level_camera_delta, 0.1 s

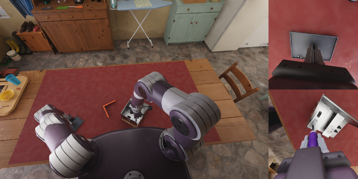R 18 825 301, 1 100 0, -17 0 99, 31. L -532 1018 280, 6 100 -5, -59 0 -81, 7. Base. Camera 1794, 0 84 54, 100 0 0

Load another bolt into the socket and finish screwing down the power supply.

R500500500500500500490 L502499499500500500501 B500500500
